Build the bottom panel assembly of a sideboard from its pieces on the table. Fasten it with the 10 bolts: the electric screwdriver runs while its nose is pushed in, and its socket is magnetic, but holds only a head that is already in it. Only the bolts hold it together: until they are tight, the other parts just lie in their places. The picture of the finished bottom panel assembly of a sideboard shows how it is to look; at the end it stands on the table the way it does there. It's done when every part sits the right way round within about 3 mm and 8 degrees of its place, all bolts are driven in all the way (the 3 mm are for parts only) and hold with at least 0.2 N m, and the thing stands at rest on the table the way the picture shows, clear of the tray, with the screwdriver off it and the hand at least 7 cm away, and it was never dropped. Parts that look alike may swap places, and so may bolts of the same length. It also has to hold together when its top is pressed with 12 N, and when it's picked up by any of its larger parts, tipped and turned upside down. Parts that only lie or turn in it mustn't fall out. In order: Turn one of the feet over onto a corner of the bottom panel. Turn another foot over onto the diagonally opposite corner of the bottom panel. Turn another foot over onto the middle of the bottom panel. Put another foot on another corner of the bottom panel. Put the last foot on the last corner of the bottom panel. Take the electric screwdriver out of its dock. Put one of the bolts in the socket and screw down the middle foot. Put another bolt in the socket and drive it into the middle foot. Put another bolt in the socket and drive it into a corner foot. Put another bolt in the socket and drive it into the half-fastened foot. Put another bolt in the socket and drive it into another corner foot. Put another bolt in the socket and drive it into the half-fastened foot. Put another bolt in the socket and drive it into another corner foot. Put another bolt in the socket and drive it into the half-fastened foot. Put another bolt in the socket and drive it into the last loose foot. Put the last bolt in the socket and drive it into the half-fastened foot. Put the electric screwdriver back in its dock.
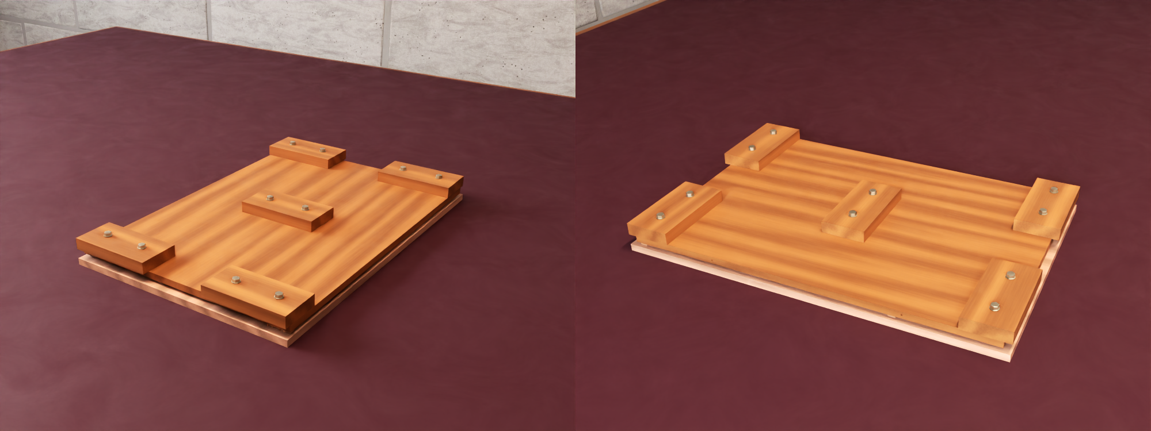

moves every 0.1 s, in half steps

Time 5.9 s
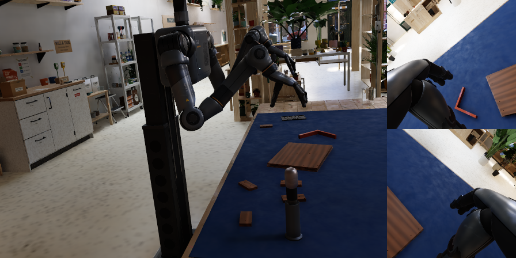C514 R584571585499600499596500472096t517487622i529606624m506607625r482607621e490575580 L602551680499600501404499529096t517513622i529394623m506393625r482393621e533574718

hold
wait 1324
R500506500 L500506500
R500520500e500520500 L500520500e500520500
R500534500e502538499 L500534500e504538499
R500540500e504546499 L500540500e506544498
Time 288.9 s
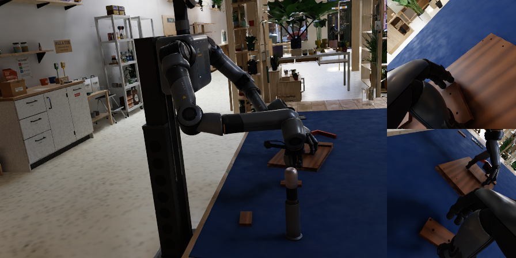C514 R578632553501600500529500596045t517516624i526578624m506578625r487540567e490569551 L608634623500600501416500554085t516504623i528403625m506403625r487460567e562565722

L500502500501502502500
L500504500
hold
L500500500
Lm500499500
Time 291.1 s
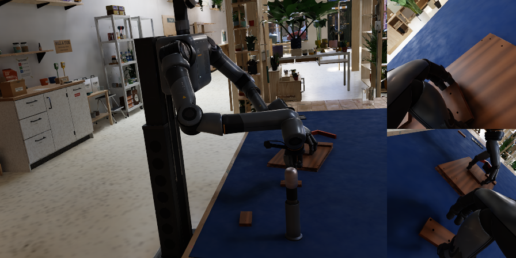C514 R578632553501600500529500596045t517516624i526578624m506578625r487540567e490569551 L608634623500600501416499555072t517497624i528409625m506409624r487460566e562564722

Lm500505500r500500497
Lt500488500r500500497
Lr500500497
Lr500500497
Lr500500497
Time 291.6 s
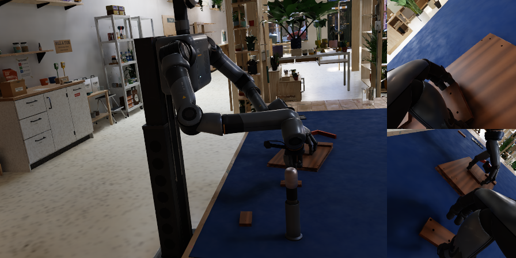C514 R578632553501600500529500596045t517516624i526578624m506578625r487540567e490569551 L608634623500600501416499555071t517497624i528409625m506409624r487460561e562564722

hold
Lr500499497
hold
hold
Lr500499499e430564484
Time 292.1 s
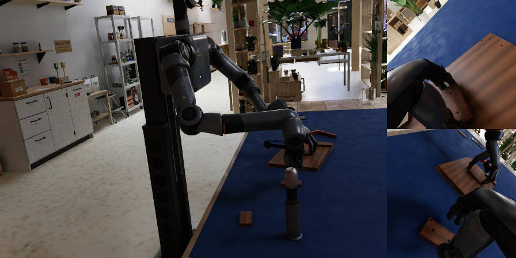C514 R578632553501600500529500596045t517516624i526578624m506578625r487540567e490569551 L608634623500600501416499555071t517497624i528409625m506409624r487459557e562564722

hold
L499504503t501489500i500505500m500504500r500499499
Lm500506500
L502500499r500499500
L502498499m500505500
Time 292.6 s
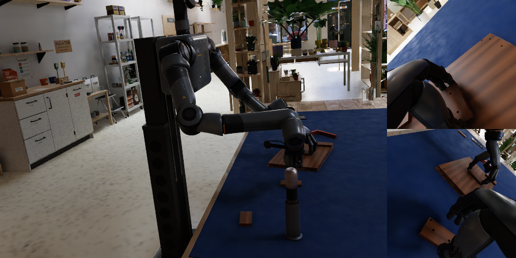C514 R578632553501600500529500596045t517516624i526578624m506578625r487540567e490569551 L608634623500600501416499555066t517494624i527412625m506411624r486457556e553572720

L503494501
L501490502
L504486505t500490500
L505486507
L505488509
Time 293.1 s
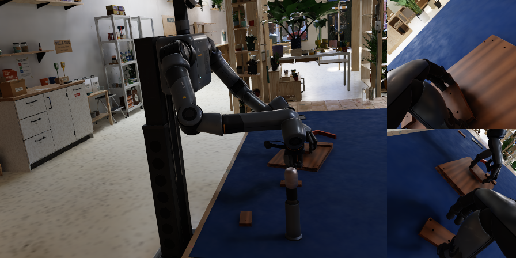C514 R578632553501600500529500596045t517516624i526578624m506578625r487540567e490569551 L609632624499600501416499555066t517494624i527412625m506411625r486457556e554572721

L506490510
L505494509
L502496506
hold
L501500502
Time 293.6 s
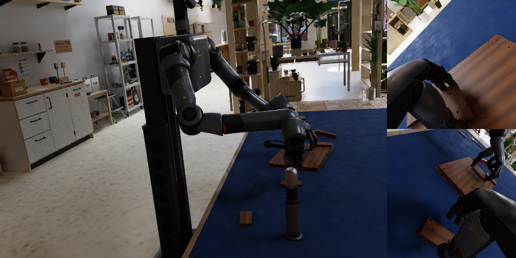C514 R578632553501600500529500596045t517516624i526578624m506578625r487540567e490569551 L610630626499600501416499555066t516494624i527412625m506411625r486457556e554571723

hold
hold
hold
hold
hold
hold
hold
hold
hold
hold
hold
hold
Lt501490500
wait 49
L498500501
L497502499
L497504497501500497500
L497504497
L496504495
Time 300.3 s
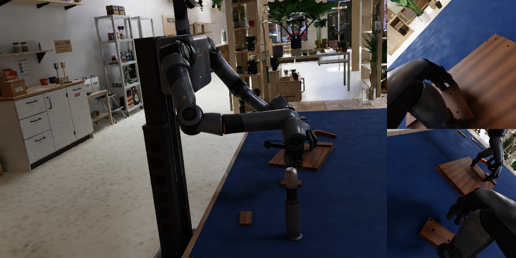C514 R578632553501600500529500596045t517516624i526578624m506578625r487540567e490569551 L609631626500600502416500555066t517494624i527412625m506411625r486457556e553571722

L495506493499502498500
L493506492499502496500
L493508494500502496500
L493506494
L496506495499500498500
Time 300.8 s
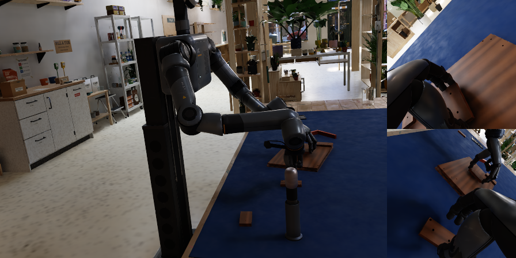C514 R578632553501600500529500596045t517516624i526578624m506578625r487540567e490569551 L608633624503600502417502556066t517494624i527412625m506411625r486457556e552573721

L497506497
L497504499
L499504498
L500506500
hold
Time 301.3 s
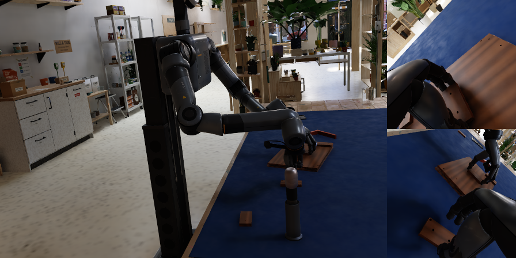C514 R578632553501600500529500596045t517516624i526578624m506578625r487540567e490569551 L608634623504600501417502556066t516494624i527412625m506411625r486457556e552573720

L500500500
hold
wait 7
Lt501494500i500503500m500503500
Lt500499500i500501500m500501500
Lt500501500i500499500m500499500
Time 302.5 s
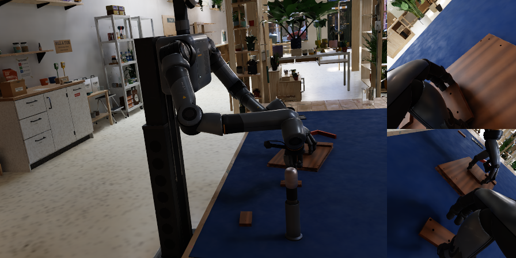C514 R578632553501600500529500596045t517516624i526578624m506578625r487540567e490569551 L608634623503600501417502556067t517494624i527411625m506411625r486457556e552573720

Lt500502500i500498500m500498500
Lt500502500i500497500m500497500
Lt500503500i500497500m500497500
Lt500508500i501493500m500493500r500501503
Li500495500r500501505
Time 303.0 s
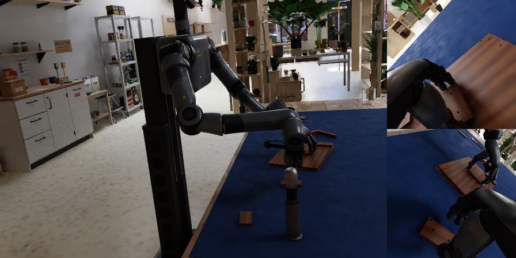C514 R578632553501600500529500596045t517516624i526578624m506578625r487540567e490569551 L608634623503600501417502556076t516499624i528407625m506406625r486457557e552573720

Lm500496500r500501505
Lr500501505
Lr500501505
Li500499500r500501504
Lr500501503
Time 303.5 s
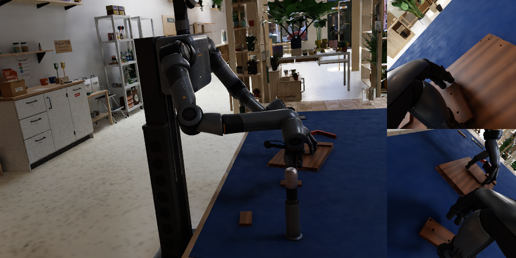C514 R578632553501600500529500596045t517516624i526578624m506578625r487540567e490569551 L608634623504600501417502556085t516504624i528403625m506403625r487459565e552573720

hold
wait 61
L500500500501498502500
L500498500501496504500
L499498498500496504500
L499500498500496504500
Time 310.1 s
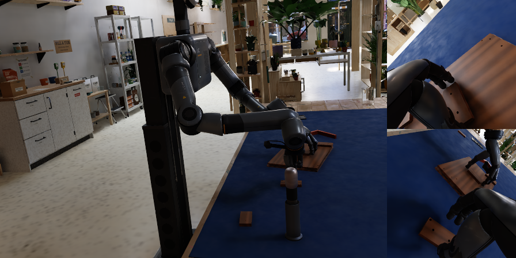C514 R578632553501600500529500596045t517516624i526578624m506578625r487540567e490569551 L608634623501600501416500554085t516504624i528402625m506403625r487460567e552573720

hold
L500502500
L500504500
L500506500
hold
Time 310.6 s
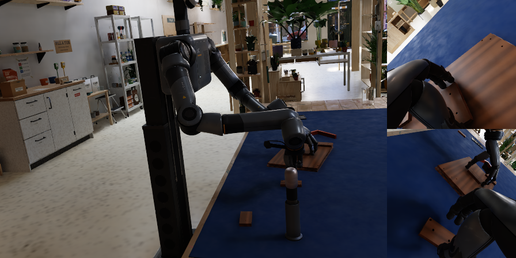C514 R578632553501600500529500596045t517516624i526578624m506578625r487540567e490569551 L608634623500600501415500553085t516504624i528402625m506403625r487460567e552573719

L500500500
hold
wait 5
Lm500499500
hold
Lt501495500i500504500m500505500
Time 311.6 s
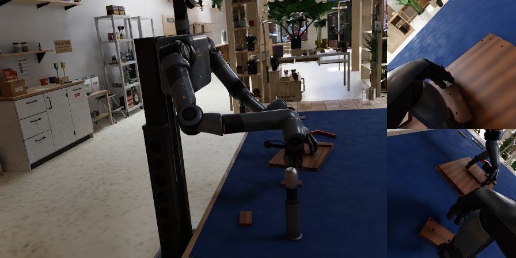C514 R578632553501600500529500596045t517516624i526578624m506578625r487540567e490569551 L608634623500600501415499553085t516504624i528403625m506403625r487460567e552573719

Lm500505500
hold
Lt500496500i500503500m500505500
Lt500495500i500503500m500505500
Li500503500m500505500
Lt500501500i500499500m500499500
